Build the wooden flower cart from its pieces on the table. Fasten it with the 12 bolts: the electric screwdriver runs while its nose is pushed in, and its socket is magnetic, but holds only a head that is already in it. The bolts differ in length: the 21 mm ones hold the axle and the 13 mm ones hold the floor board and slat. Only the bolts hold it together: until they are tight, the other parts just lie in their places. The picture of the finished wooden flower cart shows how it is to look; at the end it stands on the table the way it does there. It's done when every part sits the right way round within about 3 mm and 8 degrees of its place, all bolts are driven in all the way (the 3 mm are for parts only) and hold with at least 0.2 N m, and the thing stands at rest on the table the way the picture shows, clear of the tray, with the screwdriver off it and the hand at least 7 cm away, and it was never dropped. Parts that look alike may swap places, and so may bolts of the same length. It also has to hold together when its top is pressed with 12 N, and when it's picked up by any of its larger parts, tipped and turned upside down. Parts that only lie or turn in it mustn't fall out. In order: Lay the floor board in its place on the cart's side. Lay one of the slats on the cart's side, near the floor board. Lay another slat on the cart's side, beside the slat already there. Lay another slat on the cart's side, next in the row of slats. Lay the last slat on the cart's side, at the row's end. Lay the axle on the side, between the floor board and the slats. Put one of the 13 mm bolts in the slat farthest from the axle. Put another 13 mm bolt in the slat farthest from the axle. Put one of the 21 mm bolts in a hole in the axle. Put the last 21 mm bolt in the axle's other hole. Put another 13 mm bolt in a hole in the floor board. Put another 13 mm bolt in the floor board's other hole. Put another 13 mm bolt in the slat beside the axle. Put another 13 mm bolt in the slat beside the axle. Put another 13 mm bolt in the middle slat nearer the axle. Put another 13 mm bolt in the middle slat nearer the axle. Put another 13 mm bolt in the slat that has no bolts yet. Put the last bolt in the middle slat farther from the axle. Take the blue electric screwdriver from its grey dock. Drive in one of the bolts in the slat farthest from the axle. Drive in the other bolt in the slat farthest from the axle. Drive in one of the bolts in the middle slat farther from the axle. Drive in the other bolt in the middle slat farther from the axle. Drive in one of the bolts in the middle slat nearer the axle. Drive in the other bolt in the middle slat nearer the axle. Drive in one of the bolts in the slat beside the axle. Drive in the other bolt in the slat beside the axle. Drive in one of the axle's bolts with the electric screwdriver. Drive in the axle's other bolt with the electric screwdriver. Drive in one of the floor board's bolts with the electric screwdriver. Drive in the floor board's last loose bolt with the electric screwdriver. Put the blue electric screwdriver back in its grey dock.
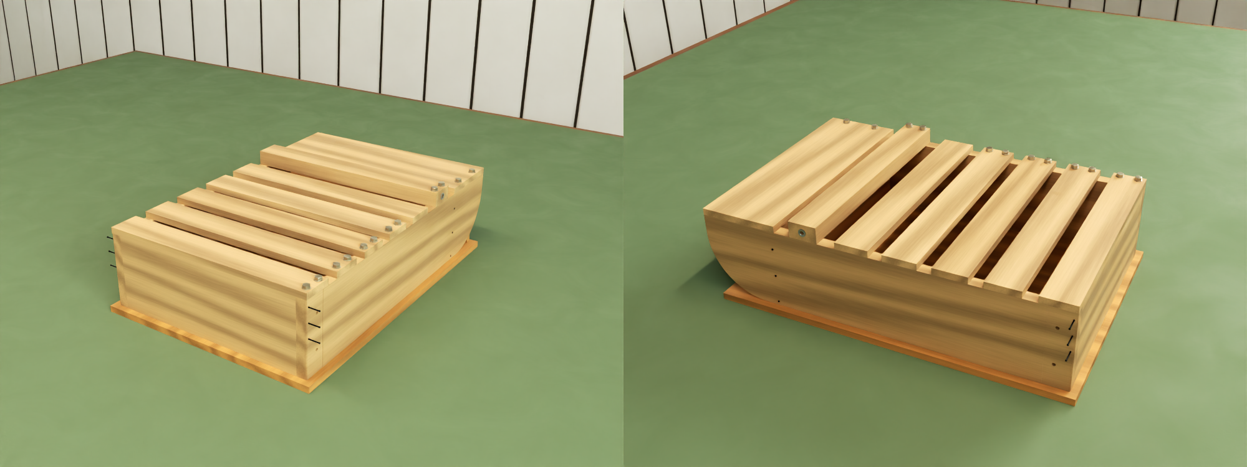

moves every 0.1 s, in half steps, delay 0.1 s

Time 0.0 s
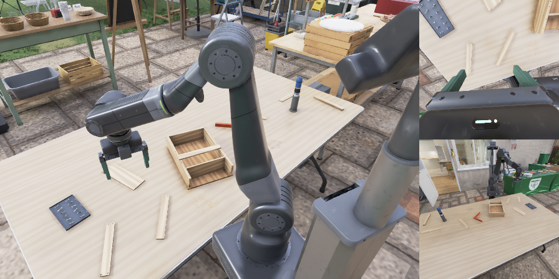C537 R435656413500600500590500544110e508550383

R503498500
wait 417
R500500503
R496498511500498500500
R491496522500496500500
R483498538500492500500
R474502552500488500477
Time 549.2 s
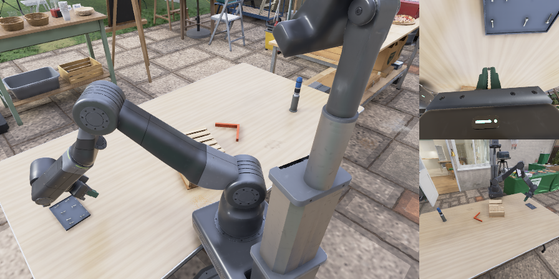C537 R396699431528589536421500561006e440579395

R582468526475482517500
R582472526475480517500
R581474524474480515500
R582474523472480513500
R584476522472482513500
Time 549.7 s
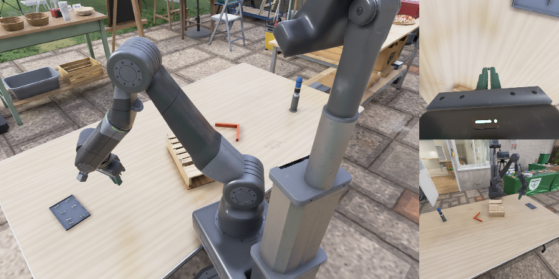C537 R416693438511598518412501547006e458563403

R588478524471482512500
R592482523470480510500
R594488524470480510500
R595490526472480509500
R595490529470480507500
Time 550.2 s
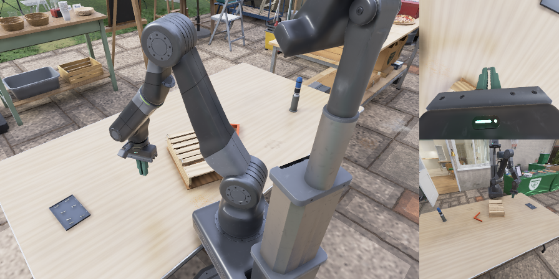C537 R439688444499600492405501530006e477553414

R595492529469480506500
R595500529469478506500
R595508526470478503500
R590516522471480502500
R580520520473482501500
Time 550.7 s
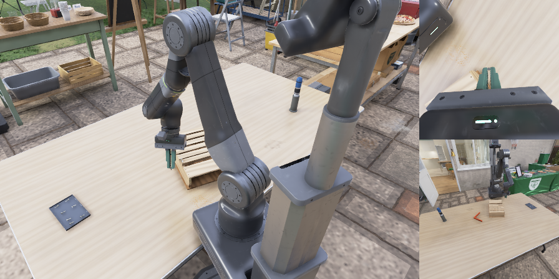C537 R464688452497593465401501512006e487552429

R565526516477486500500
R550528513483488500500
R530526507490492500500
R515520504
R507512500
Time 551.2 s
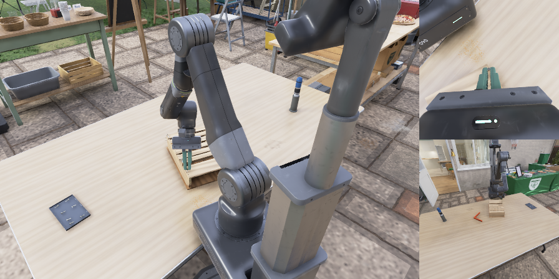C537 R477695456501586450400502501006e487560445

R503508498502500499500
hold
hold
hold
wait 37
R502502499
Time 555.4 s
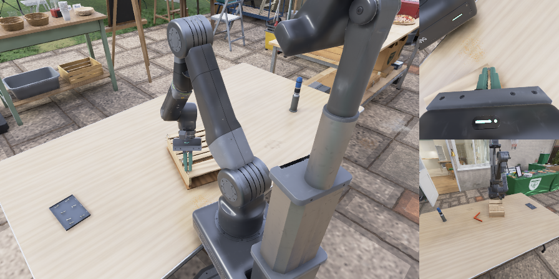C537 R478697456502587450400502501006e486561447

R503506500
R503506500
R502504499
R500504497
R500504497
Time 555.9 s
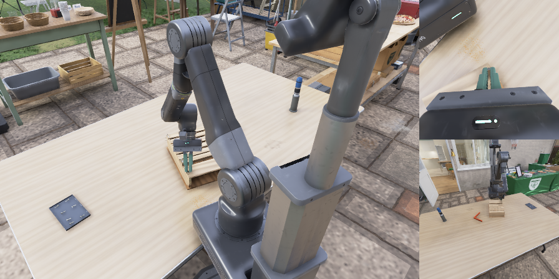C537 R478698456502587450400502501006e485562448

R500504497
R501502494
R502500496
hold
R503498500
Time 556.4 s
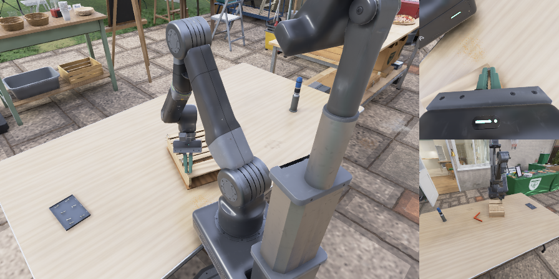C537 R478699456502587450400502501006e485563448

hold
R501498502
R500498503
R498500501
hold
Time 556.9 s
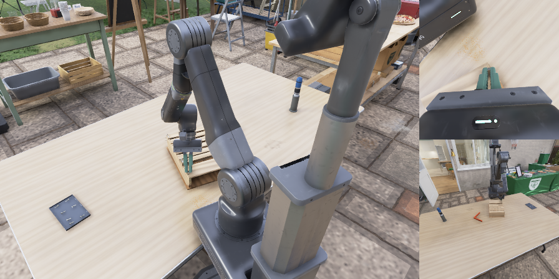C537 R478699457502587450400503501006e485563449

R499500498
R499500496
hold
R502502496
R502504499
hold
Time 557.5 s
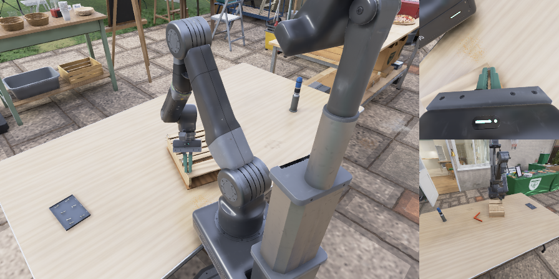C537 R478699456501587450400502501006e485563449

R502500499
hold
hold
R500500497
hold
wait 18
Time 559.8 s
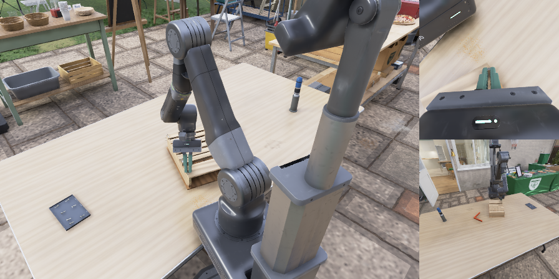C537 R477699456502587450400502501006e485563448

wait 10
R502496499
R503496498
hold
R504500499
R504502499
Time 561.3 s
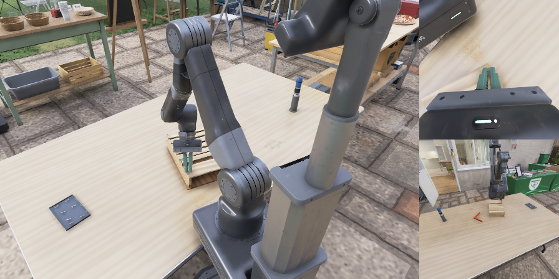C537 R478698456502587450400502501006e485562448

hold
R503502498
hold
hold
R502502499
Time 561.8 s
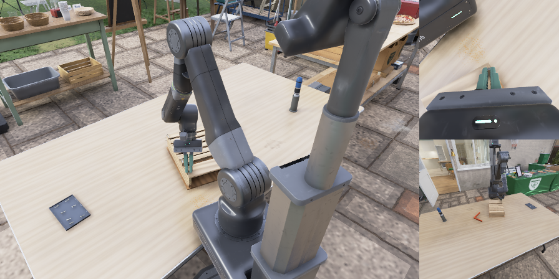C537 R478699456501587450400502501006e485563449

R500502500
hold
R497502500
R496502498
hold
R498502497
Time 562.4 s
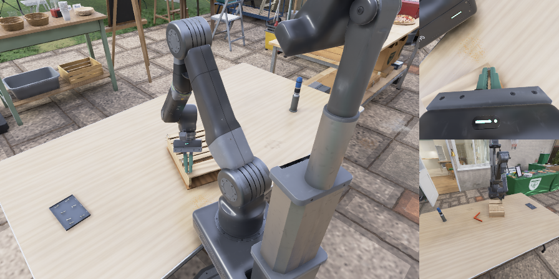C537 R478699456502587450400503501006e485563449

R498502494
hold
R502502496
R503502498
R505500496
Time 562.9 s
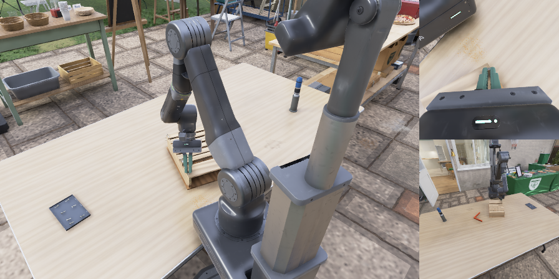C537 R478699456502587450400503501006e485563448

R503498498
hold
R500500497
R502502499
R502504499
hold
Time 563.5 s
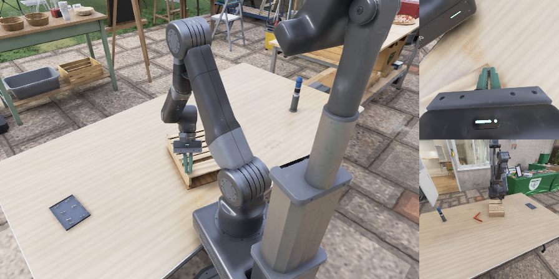C537 R478699456501587450400502501006e485563449

hold
hold
hold
hold
hold
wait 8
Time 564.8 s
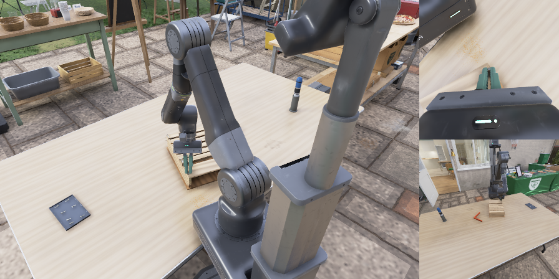C537 R478700456501587450400502501006e485563449

hold
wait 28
R502500499500500500515
R502500499500500500504
hold
hold
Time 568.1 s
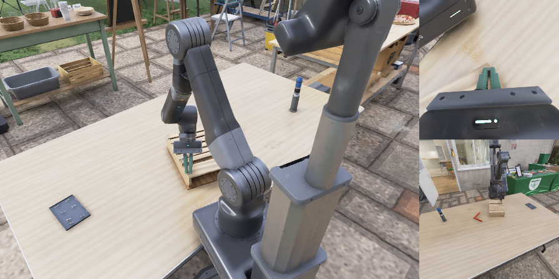C537 R478700456501587450400502501006e484563449

hold
hold
R499496498
R499492498
R493486498503500500500
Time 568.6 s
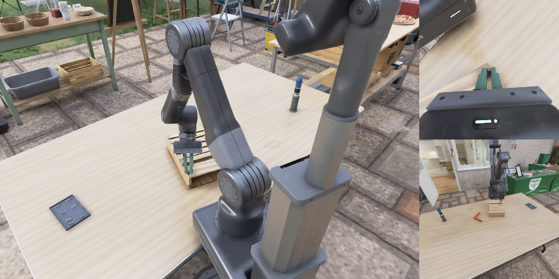C537 R478699456502587450400502501010e485563448

R482478496506502501500
R468470491510504500500
R450466487517506500500
R433470481522508499500
R417476473526508498500
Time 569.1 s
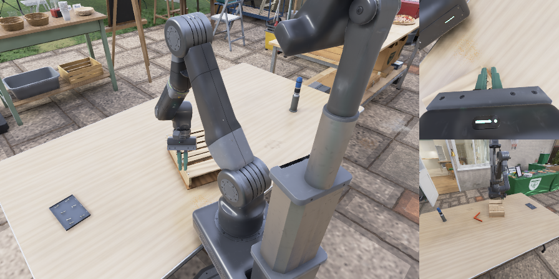C537 R469693454500591459400502505010e485556436

R406484468529508498500
R403490465532510499500
R405494467532512499500
R403498465532510499500
R401500465532510496500
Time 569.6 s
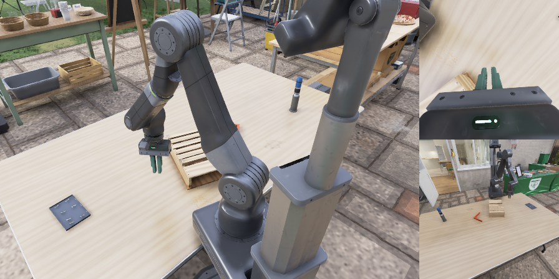C537 R446690446500598483401502513010e479553420

R399502466531512494500
R399504469531512494500
R404506470532510496500
R407506470531510494500
R407508473531512494500
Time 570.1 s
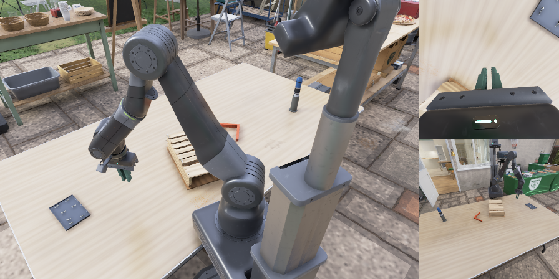C537 R419691437505599512403502523010e465558405

R406512476531512494500
R408514472530510493500
R409516469528510491500
R409518473530510490500
R410522478530510490500
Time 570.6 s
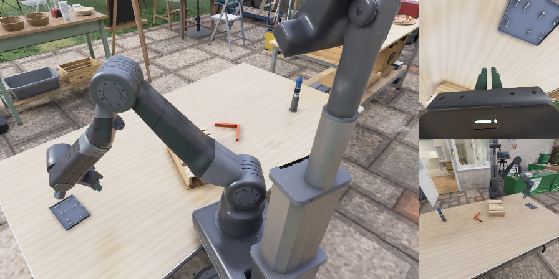C537 R394694429514592537406501533010e447573393

R412526479530510490500
R412530476530510490500
R413532475529510488500
R419536476527510489500
R429540479524508489500
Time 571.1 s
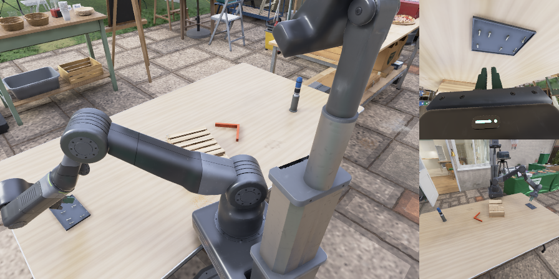C537 R368702421530574560410501543010e424610381

R441540482522508489500
R458536484517506492500
R473530488511504494500
R488518494
R499512498
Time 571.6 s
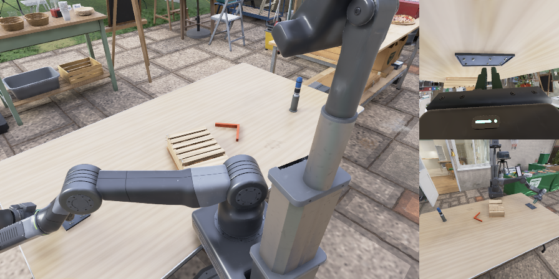C537 R355711416538562568413500549010e418640377

hold
hold
hold
hold
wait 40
R504502505501498502500
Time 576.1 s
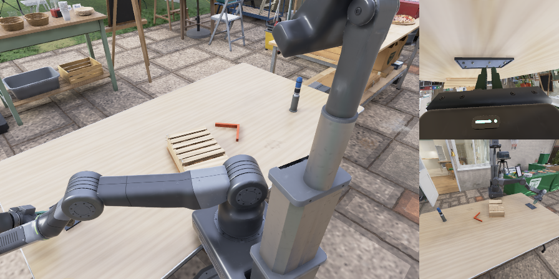C537 R355713416539562569413500549010e417643377

R508508511501496502500
R512512519500496500500
R515514524
R514516525
R514514522
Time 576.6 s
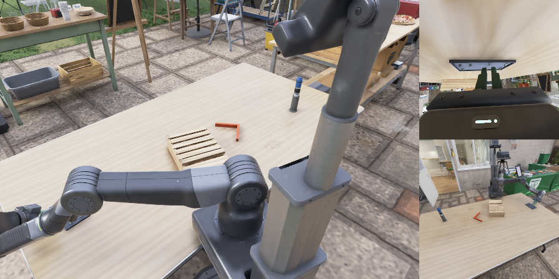C537 R357716421537561570412500547010e417640379

R512512516
R507510510
hold
hold
hold
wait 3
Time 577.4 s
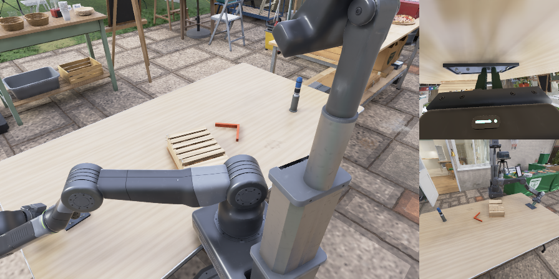C537 R358719423537561570412500547010e417639381

hold
hold
hold
hold
hold
hold
hold
hold
hold
hold
hold
hold
hold
hold
hold
R501500502498500501490
hold
R503500500
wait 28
R502496499
R503490498
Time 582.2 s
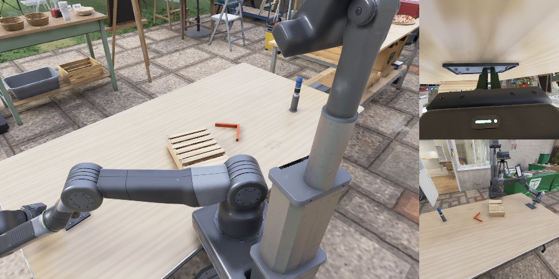C537 R358719424537562570412500547006e417639381

R507478500498498501500
R514466502497498502500
R526456508492496506500
R538450514486494508500
R553448517480494510500
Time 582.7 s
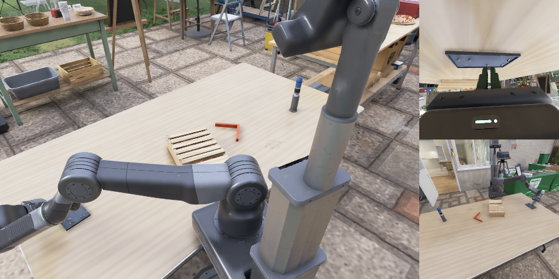C537 R361713424534564569411499545006e419626381

R567452522476492511500
R577454525474490512500
R583454527474490512500
R585458526473490511500
R585462529471490512500
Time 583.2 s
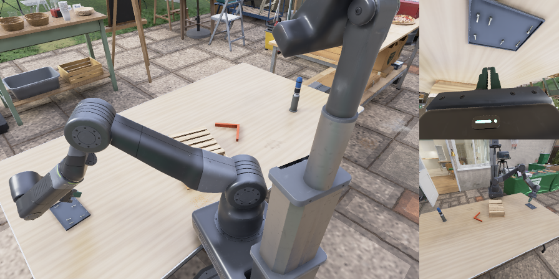C537 R378700431521581555407499538006e433590389

R585468529471490512500
R589472531472490509500
R593474530472490509500
R595474529472490509500
R597476529472490509500
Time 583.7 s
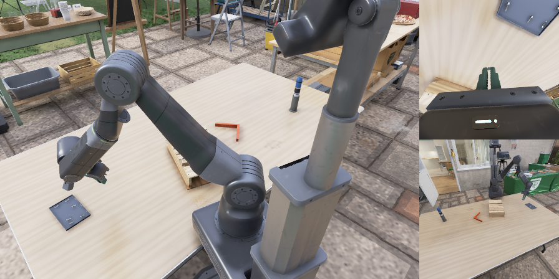C537 R401692439508594533404498529006e453567400

R596478530472490506500
R593482530472490506500
R591490527472490506500
R592494526471488505500
R593496527471488505500
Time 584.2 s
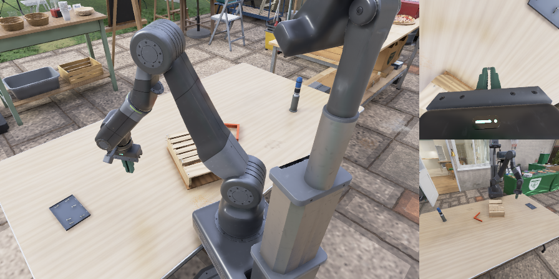C537 R426687447499600508402498520006e472555411

R595496526469488506500
R597496525471488505500
R598500526471488505500
R596510528470488503500
R592518528471490502500
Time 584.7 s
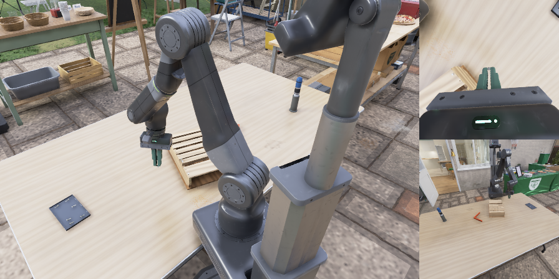C537 R451687455495598481401497510006e484552424

R585520526473490501500
R574522522477490500500
R560524517480490500500
R542524513487494500500
R524524509
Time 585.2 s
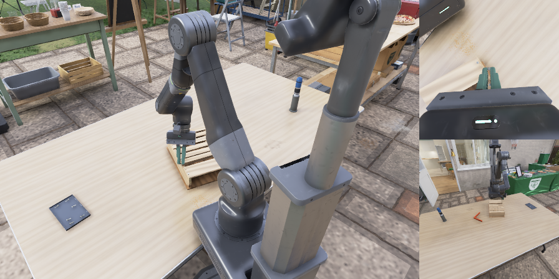C537 R472692461496590458400497502006e488558443

R511518504
R503510500
R500504500
hold
hold
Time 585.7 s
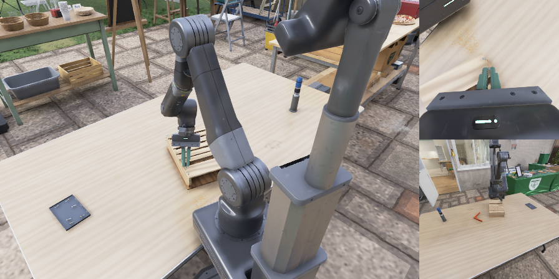C537 R475697463497590456400497501006e487561448

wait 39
R500502500
R500506500
R502508499
R502506499
R502506499
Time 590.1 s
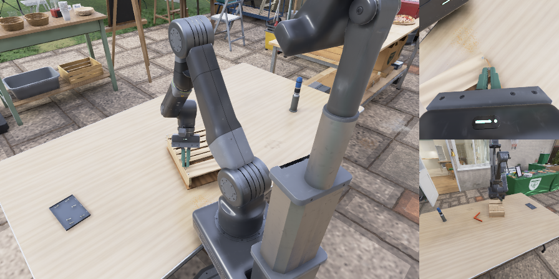C537 R475698463497590456400497501006e486562449

R500504500
R500502497
hold
hold
R503502498
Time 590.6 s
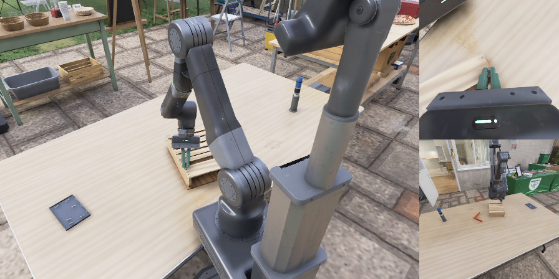C537 R475699463497590456400497501006e486563449

R503502500
R504502502
R502502503
hold
R500502503
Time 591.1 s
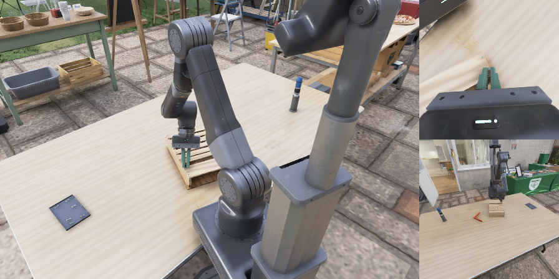C537 R475699464497589455400497501006e486563450

hold
R500502500
hold
R502504499
R502506499
R502500499500500500500
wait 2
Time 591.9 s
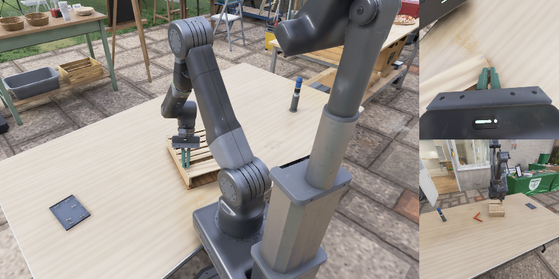C537 R475699464497589455400497501006e486563450

R500500497
hold
hold
hold
hold
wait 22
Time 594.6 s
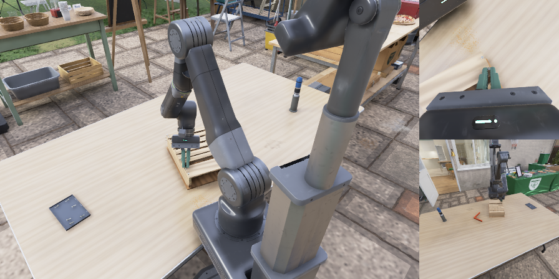C537 R474699464497589455400497501006e486563449

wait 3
R500496497
hold
R502496499
hold
R503500500
R503504498
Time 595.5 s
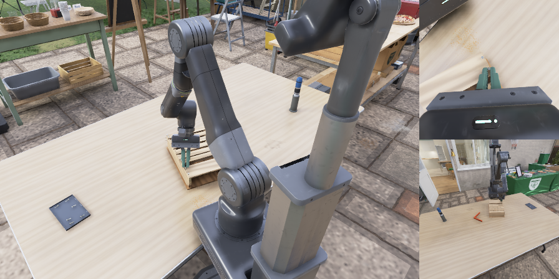C537 R474698464497589455400497501006e486562449

R503502498
hold
R503500500
R501500502
R498498501
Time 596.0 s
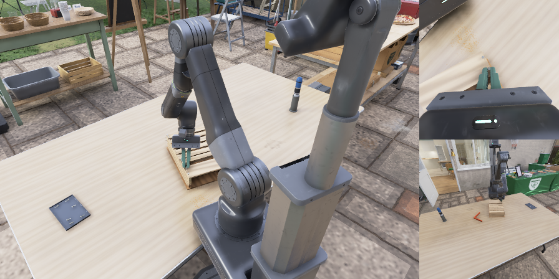C537 R475699464497589455400497501006e486563450

hold
R499500498
R498502497
hold
R498502494501500502500
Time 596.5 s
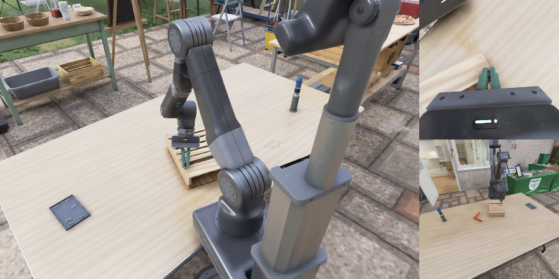C537 R474699464497589455400497501006e486563450

hold
R501500494
R504500495
hold
R505498496
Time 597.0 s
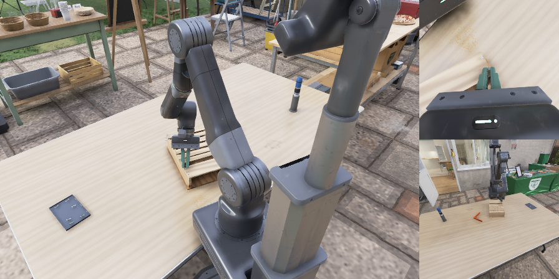C537 R474699463496590456400496501006e486563449

hold
R502500499
hold
R498504501
R500506500
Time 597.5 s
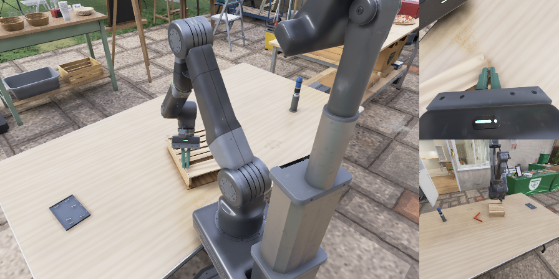C537 R474699463497589455400497501006e486563449

R502500499500500500500
hold
hold
hold
hold
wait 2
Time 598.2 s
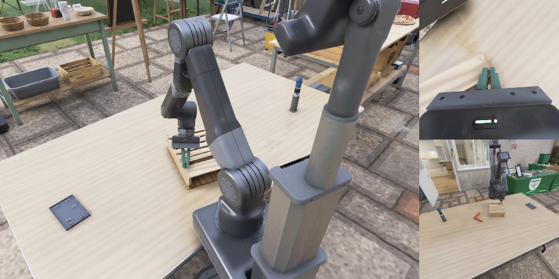C537 R474699463497589455400497501006e486563449

hold
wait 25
R500498500
hold
R502496499
hold
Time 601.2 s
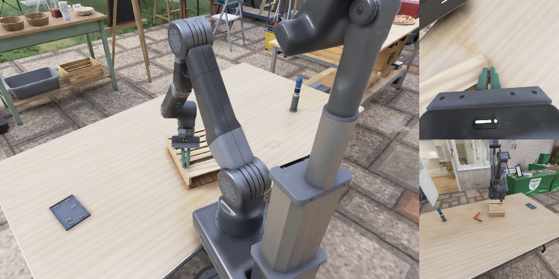C537 R474699464497589455400497501006e486563449

hold
R502500499
R502502499
R501504502
R498502501
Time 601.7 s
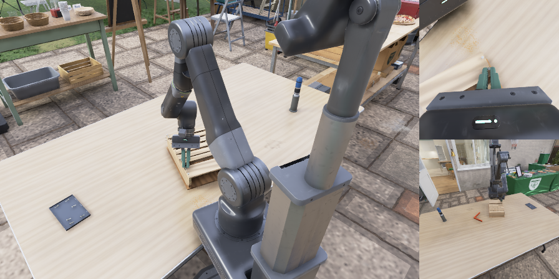C537 R475699464497589455400497501006e486563450

R498502501503500500500
R499502498
hold
R499502496
hold
